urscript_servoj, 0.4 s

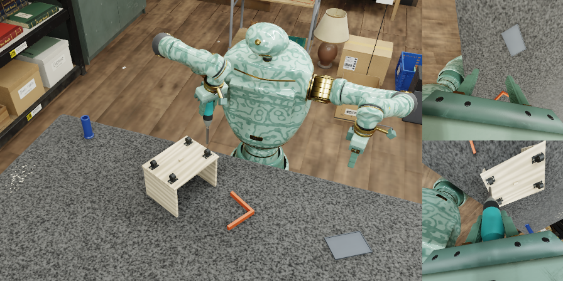R joints 146 26 -103 96 -101 136 -41, 430 -143 1137, -11 -21 -97, 83 -56 2, 37. L joints 142 71 -103 104 164 -142 -10, 440 399 1082, 0 -1 -100, 99 -17 0, 60. Torso joints 231. Base. Camera 1603 268 2087, -71 -24 -66, -33 94 2
servoj([2.5439, 0.4594, -1.7991, 1.6757, -1.7711, 2.3813, -0.7126]) # right
rq_move(170) # right
servoj([2.4743, 1.2416, -1.8039, 1.8111, 2.8561, -2.4765, -0.1773]) # left
rq_move(116) # left
set_torso([0.231])
set_base([0.000, 0.000, 0.0000])

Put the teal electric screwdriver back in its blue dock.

servoj([2.5973, 0.6823, -1.8545, 1.7862, -1.8722, 2.4146, -0.3472]) # right
rq_move(255) # right
servoj([2.4722, 1.2422, -1.8033, 1.8110, 2.8541, -2.4753, -0.1792]) # left
set_base([0.000, 0.000, -0.0001])
